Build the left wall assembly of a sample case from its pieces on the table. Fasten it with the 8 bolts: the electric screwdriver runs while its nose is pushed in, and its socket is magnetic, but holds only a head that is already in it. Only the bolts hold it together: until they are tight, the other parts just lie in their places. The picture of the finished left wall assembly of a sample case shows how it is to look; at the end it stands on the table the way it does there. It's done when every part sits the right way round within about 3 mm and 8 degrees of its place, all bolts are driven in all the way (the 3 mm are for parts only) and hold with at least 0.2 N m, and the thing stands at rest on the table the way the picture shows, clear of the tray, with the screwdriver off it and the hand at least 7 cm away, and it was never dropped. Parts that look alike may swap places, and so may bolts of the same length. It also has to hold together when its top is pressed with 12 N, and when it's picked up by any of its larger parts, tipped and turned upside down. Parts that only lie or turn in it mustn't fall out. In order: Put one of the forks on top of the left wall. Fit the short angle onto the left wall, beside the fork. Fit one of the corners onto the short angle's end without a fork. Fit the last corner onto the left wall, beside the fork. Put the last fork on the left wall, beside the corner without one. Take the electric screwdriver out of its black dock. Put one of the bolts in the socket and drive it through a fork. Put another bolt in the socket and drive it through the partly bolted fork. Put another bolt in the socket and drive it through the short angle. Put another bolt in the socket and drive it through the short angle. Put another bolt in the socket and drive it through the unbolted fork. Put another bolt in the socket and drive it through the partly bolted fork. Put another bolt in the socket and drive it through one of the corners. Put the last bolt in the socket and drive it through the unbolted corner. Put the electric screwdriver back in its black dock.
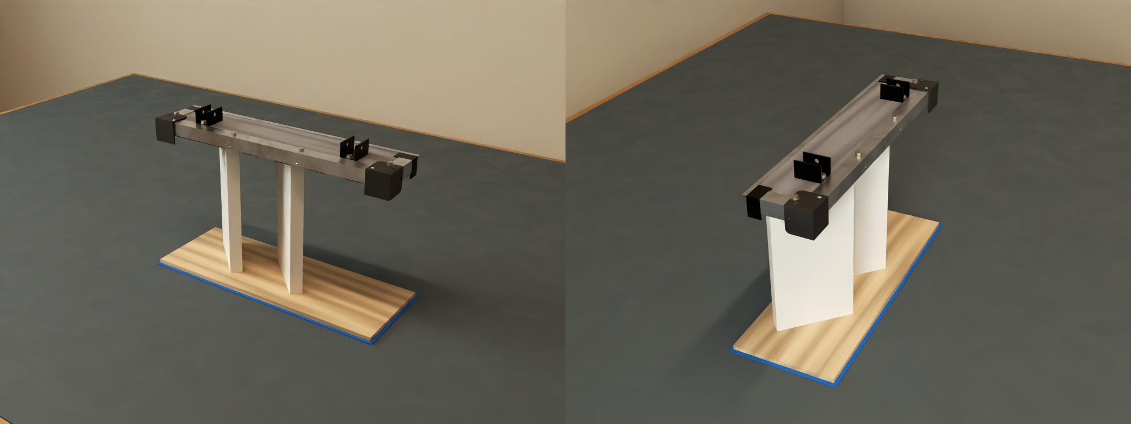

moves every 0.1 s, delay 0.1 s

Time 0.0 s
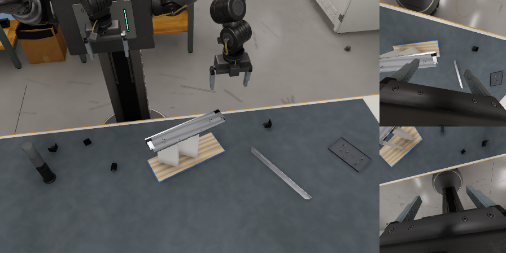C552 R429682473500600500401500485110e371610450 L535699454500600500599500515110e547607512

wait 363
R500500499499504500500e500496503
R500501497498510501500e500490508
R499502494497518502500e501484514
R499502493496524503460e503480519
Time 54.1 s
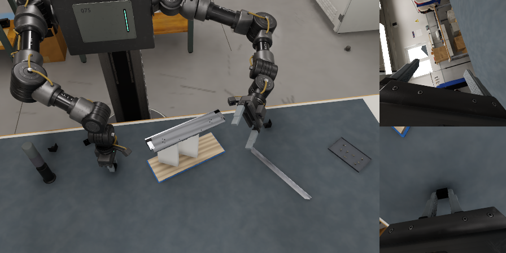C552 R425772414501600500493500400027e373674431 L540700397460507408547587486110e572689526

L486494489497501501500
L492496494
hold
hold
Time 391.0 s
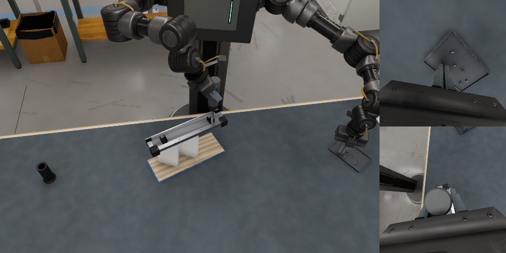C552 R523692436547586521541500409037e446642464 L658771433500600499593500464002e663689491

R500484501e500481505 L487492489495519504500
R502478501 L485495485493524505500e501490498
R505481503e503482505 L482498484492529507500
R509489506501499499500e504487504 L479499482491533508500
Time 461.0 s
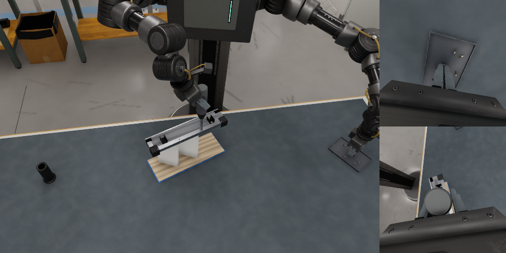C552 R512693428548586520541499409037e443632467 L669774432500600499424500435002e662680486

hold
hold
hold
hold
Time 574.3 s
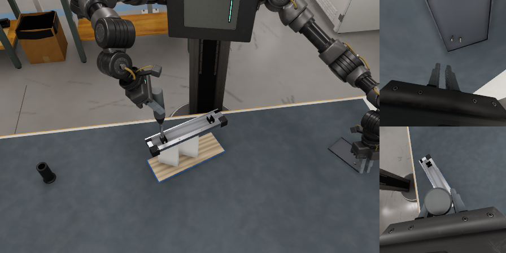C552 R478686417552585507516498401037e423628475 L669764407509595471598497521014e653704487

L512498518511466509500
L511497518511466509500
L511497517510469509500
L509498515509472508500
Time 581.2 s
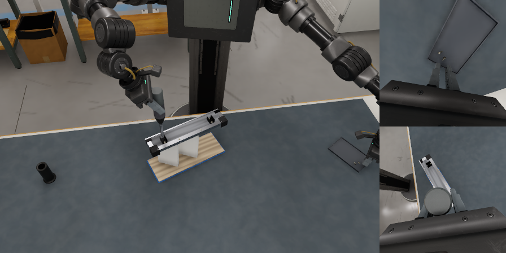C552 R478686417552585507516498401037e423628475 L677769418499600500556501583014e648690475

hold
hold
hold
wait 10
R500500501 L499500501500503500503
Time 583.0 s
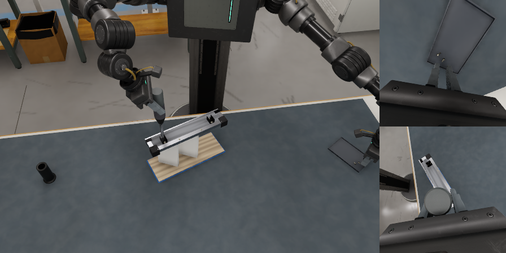C552 R478688417552585507516498401037e422629475 L676770419500600500565500576017e648691476

R500504500 L496501503500514500500
R500504500 L497503502500511500500
R500504499 L498503501
R501503500 L499504501
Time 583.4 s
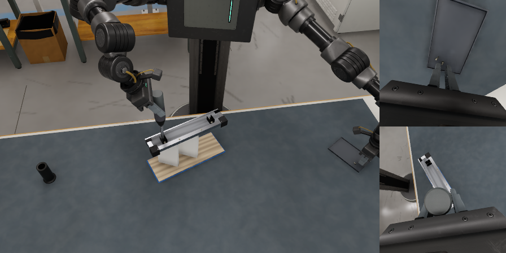C552 R478690417552585507516498401037e422630474 L674771420500600500577500563012e648693476

R502503501 L500504500500500500500
R501501502 L500504500
R498500502 L500504499
R497501501
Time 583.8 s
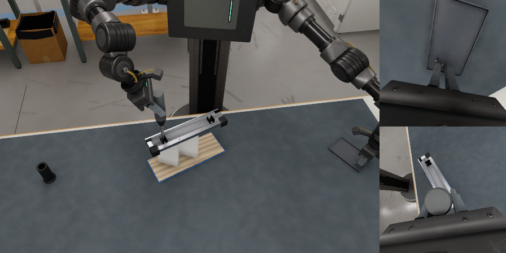C552 R479690418551586506516498401037e421630474 L674772420500600500578500563012e648693476

R497501499
R499501498 L500500500
R502501498 L500501500
R503501500
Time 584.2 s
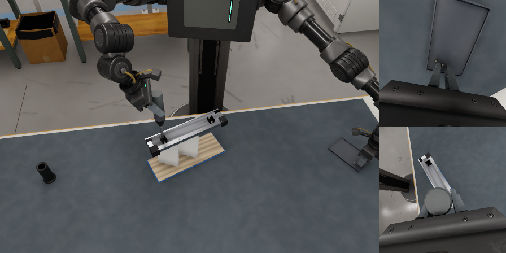C552 R478690417552585507516498401037e421630474 L674773420500600500578500563012e648693476

R502500503 L500501500
R500500503 L500501500
R497500502 L499501501
R497500500
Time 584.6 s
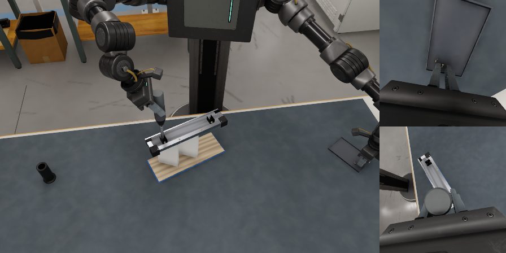C552 R478690418551586506516497401037e421630475 L674773420500600500578500563012e648694476

R500500499 L500501500
hold
hold
hold
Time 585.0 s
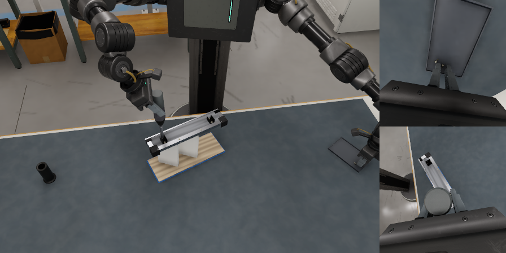C552 R478690418551586507516498401037e421630474 L674774420500600500578500563012e648694476

hold
hold
Re503517492 Le499495497
R501501500
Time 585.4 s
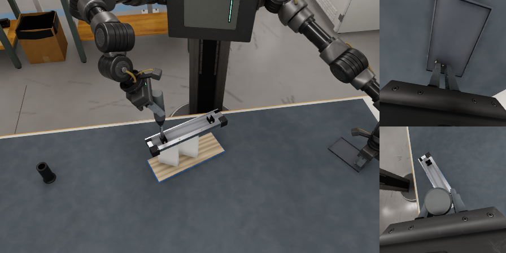C552 R478690418551586507516498401037e421630474 L674774420500600500578500563012e648694476

R501500502
R502498503
R500498504
R498500503
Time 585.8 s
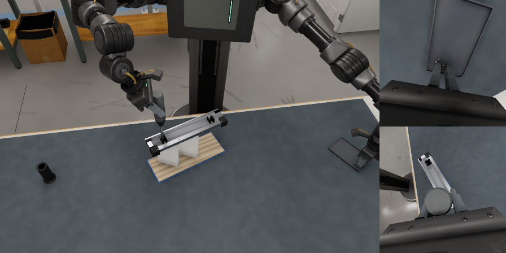C552 R478690418551586506516498401037e421635473 L674774419500600500578500563012e648693476

R497501500
R497501499
R499501498
R500501498
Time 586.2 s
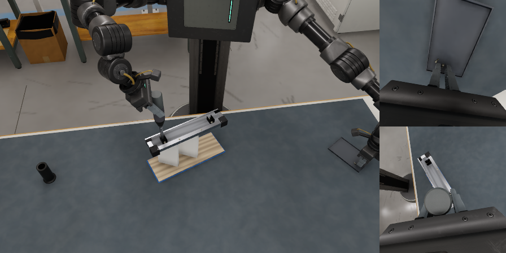C552 R478691417552585507516498401037e421635473 L674774420500600500578500563012e648693476

R502501498
R502501498
R503501499
R503500500
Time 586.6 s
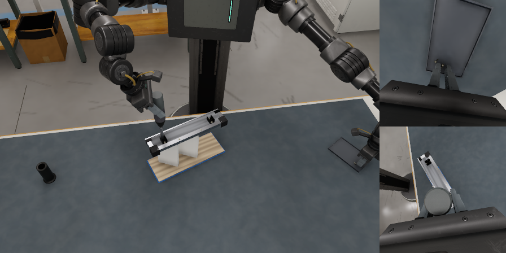C552 R478691417551586507516499401037e423635472 L674774420500600500578500563012e648693476

R503500501
R502500502
R500500501
R499500500
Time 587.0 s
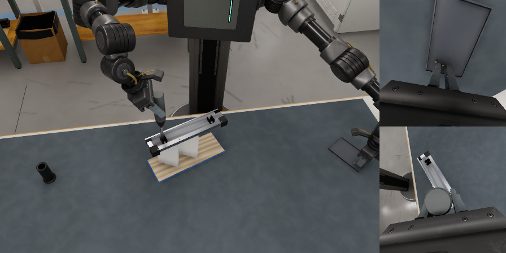C552 R479691418550586506516498401037e423635472 L674774420500600500578500563012e648693476

R499500500
hold
hold
hold
Re503512495
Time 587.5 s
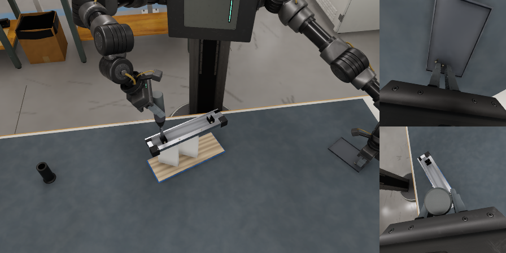C552 R478691417551586507516498401037e422635472 L674774420500600500578500563012e648693476

hold
R501502500 L500502500
R501503501 L500504500
R500504501 L500506501
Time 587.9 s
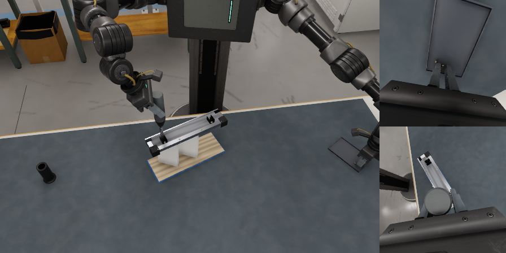C552 R478691417551586507516498401037e423638471 L674774420500600500578500563012e648693476

R500504500 L500506500
L500507500
R502504499
R502504499
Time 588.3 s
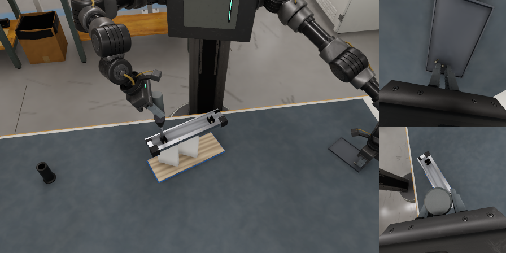C552 R478692418552585506516497401037e422639471 L674774420500600500578500563012e647693475

R502504499 L500507500501500500495
R501505499
hold
L500507500500500500500
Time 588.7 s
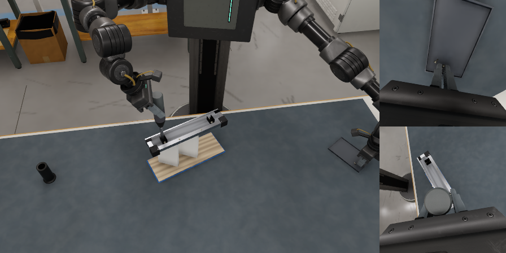C552 R478692418552586506516497401037e422639471 L674774420500600500578500563006e647692475

R502504499
R502505499
hold
hold
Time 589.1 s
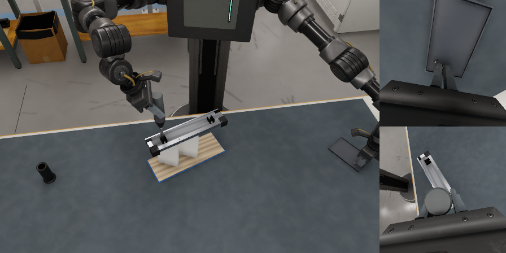C552 R478692418552585506516497401037e422639471 L674774420500600500578500563006e647693475

R502505499
hold
R502505499
hold
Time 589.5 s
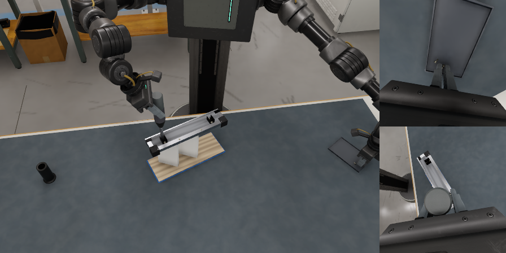C552 R478692418552585506516497401037e422639471 L674774420500600500578500563006e647693475

hold
hold
R501505499
L500508500
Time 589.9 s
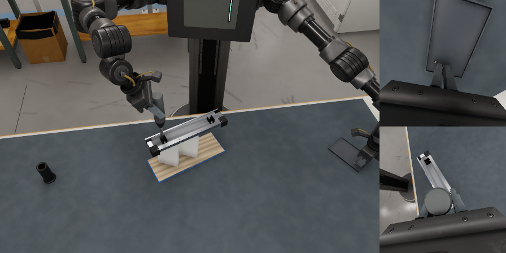C552 R478693418552585506516497401037e422640471 L674774420500600500578500563006e647693475

hold
R502505499 L500507500
hold
R502505499
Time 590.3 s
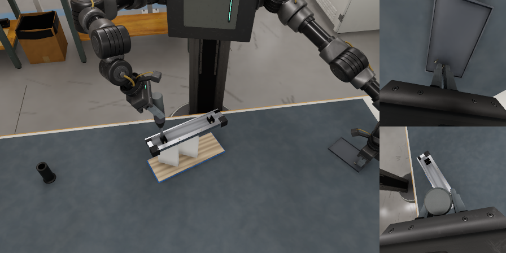C552 R478693418552585506516497401037e421640471 L674774420500600500578500563006e647693475

L500508500
hold
L500507500
hold
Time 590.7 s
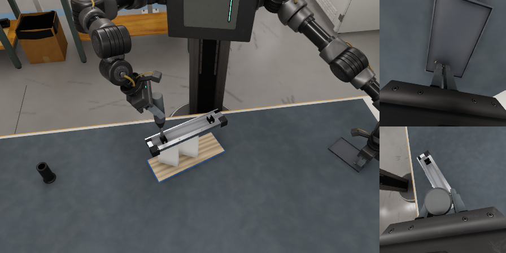C552 R478693418552585506516497401037e421640471 L674774420500600500578500563006e647693475

hold
hold
hold
hold
Le498498497
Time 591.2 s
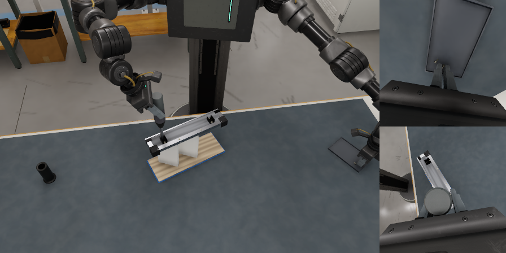C552 R478693418552585506516497401037e422640471 L674774420500600500578500563006e647693475

hold
hold
hold
hold
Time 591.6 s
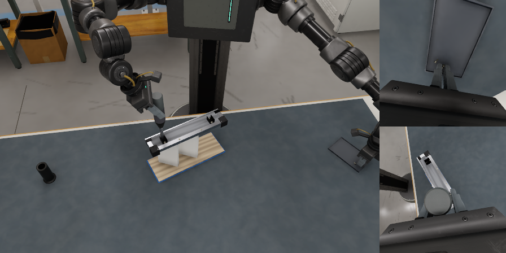C552 R478693418552585506516497401037e422640471 L674774420500600500578500563006e647691474

hold
hold
hold
hold
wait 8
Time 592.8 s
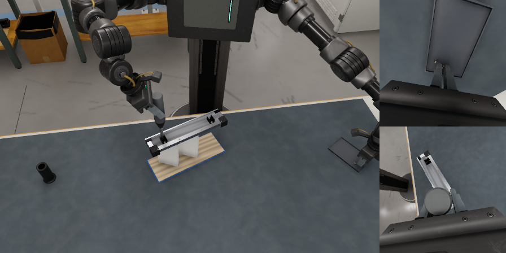C552 R478693418552585506516497401037e422640471 L674774420500600500578500563006e647691474

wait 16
R502503500 L500505500
R501500500 L500501501
R501496500 L500500503
R501493500e503491501 L500499506
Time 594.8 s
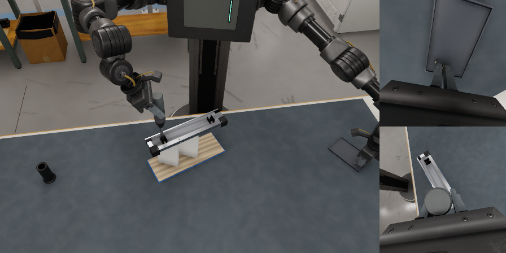C552 R478692418552585506516497401037e422639471 L674774420500600500578500563006e647692475

R501488501 L500500508
R501480501e505480504 L501501508
R503476504500501501500e506476506 L501502506
R506477507501502502500e506475507 L501502504500500500509
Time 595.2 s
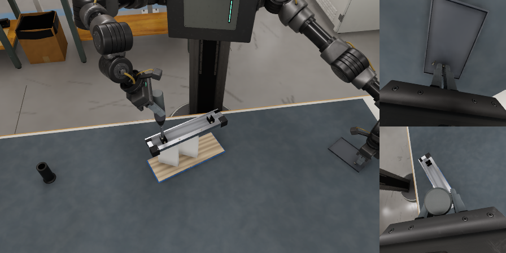C552 R478688417552585507516498401037e423635472 L674774422500600500578500563006e649694477

R512479513503503504500e506476507
R519481521505504507500e508474508
R525483527506505508500e511474508
R528485529507505508500e514474508
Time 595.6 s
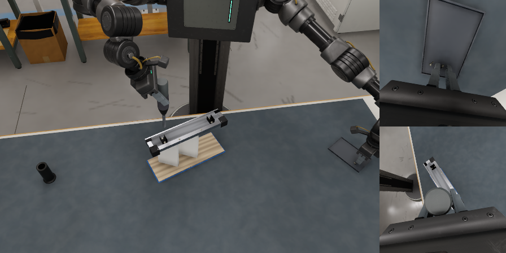C552 R483680422547588508512503401037e426625475 L675774423500600500578500563015e649694478

R529488527506505506500e515478507
R531493524506504504500e513483505
R534499522505503501500e510491502 L499497500501501501500
R540503520504502498500 L499489501501502502494
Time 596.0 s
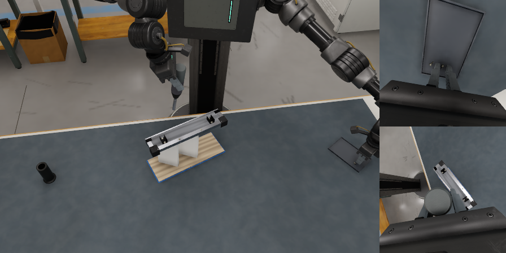C552 R495676434539591513504513401037e431616478 L675774423500600500578500563015e649694478

R544508518503501495500 L499483505503504505500
R548511517502500492500e506521486 L498483511506507508500e501472490
R551515516502499490500 L494486511507509508505
R553517514501498488500 L494492507505510504500e500492497
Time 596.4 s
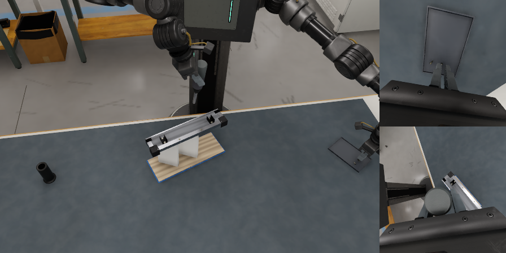C552 R513679441544588517503517402037e435620474 L675769425494600505581503559008e649687475

R553518512500497488500 L498498498501509498500
R553519511499494489500 L501503491497507494500e497521505
R553518510498490491500 L503505486494504493500
R554518510496486493500 L505508486493501495500
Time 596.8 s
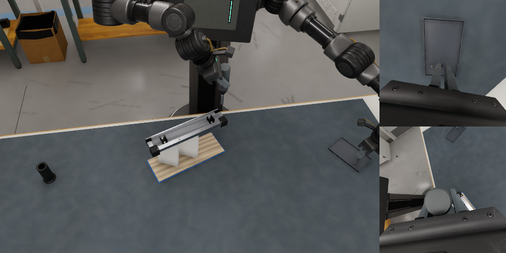C552 R534686447556581520511517402037e440632468 L673767425494600508588501548009e649687475

R551516510493481496500 L505507489494499497500
R545513509491477499500
R537510507490475501500
R532508507490476502500 L500499500
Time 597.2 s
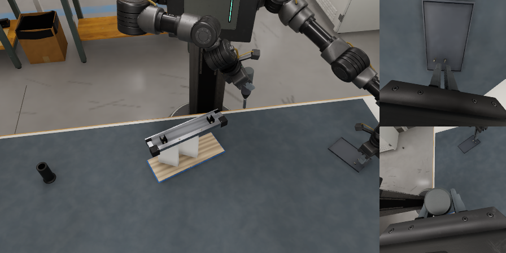C552 R555693451554579528536508407037e460635465 L675770420500600501588500548009e649693477

R524510506492481502500
R516513504494486502500
R508515502496492501500
R503516501
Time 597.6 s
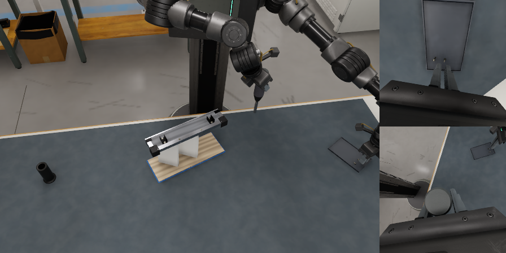C552 R566698453543584533561500421037e480632469 L675770420500600500588500548009e649693477

R500513501
R499506501500500500500
hold
hold
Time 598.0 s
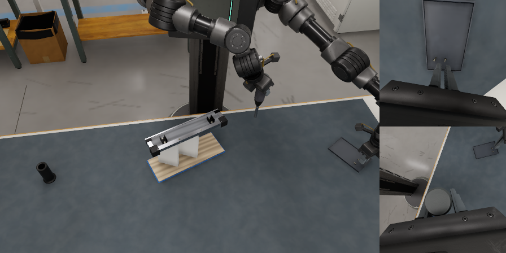C552 R566704454542585533563499422037e482635468 L675770420500600500588500548009e649693477

hold
hold
hold
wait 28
L500502502
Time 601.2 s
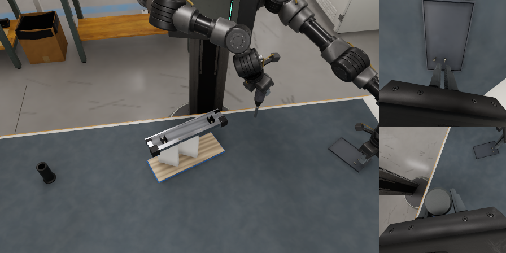C552 R567704454542585533563499422037e482635468 L675770420500600500588500548009e649693477

L499505504
L499506505
L500506504499501500500
L500505502
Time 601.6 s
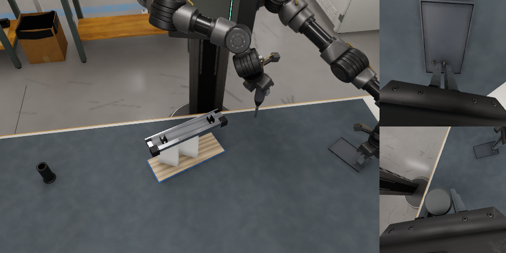C552 R567704454542585533563499422037e482635468 L675772421500600500588500548009e649694478

L499506501500500500500
L499506500
L500507500
L500507501
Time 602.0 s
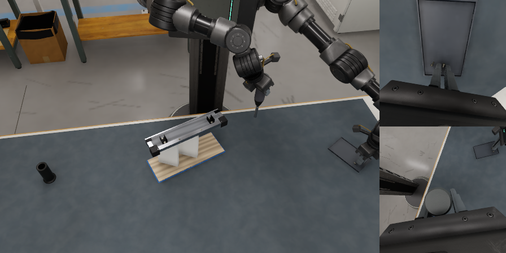C552 R566703454542585533563499422037e482635468 L675774422500600500588500547009e649696478

L500508501
L500507501
hold
L500506500
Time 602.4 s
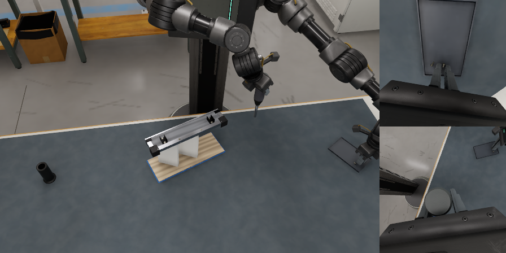C552 R566703454542585532563499422037e482635468 L675774422500600500588500548009e649696478

hold
hold
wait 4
L500505501500500500503
L500505501500500500503
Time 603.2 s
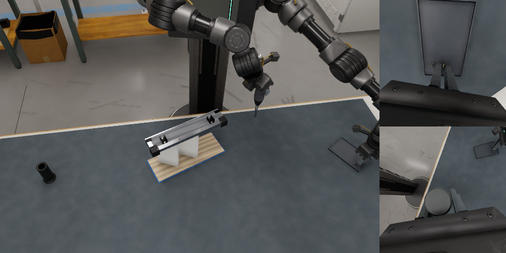C552 R566703454542585532563499422037e482635468 L675774422500600500588500548009e649696478

L500505501500500500503
L501506501500500500495
L501505501
hold
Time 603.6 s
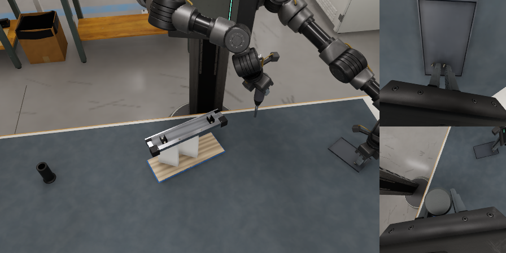C552 R566703454542585532563499422037e482635468 L675774422500600499588500547012e649696478

hold
L499505500
L499505500500500500495
hold
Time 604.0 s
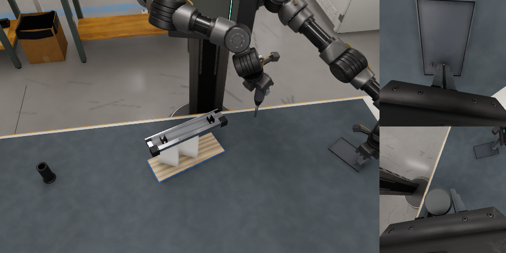C552 R566703454542585533563499422037e482635468 L675774422500600500588500547002e649696478

hold
hold
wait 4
Le499498498
Re500496501
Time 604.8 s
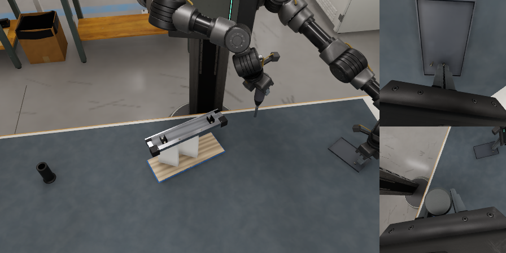C552 R566703454542585533563499422037e482635468 L675774422500600500588500547002e649696478

hold
hold
hold
hold
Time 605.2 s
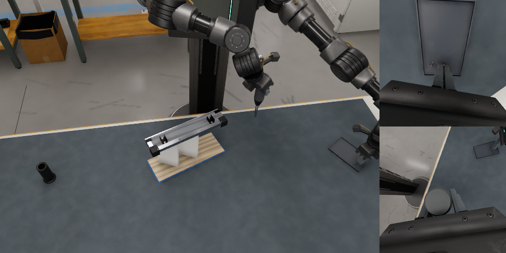C552 R566703454542585533563499422037e482634469 L675774422500600500588500547002e649695478

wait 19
L499500500
L499491500
L498485498499503498500
L497483496497507496500
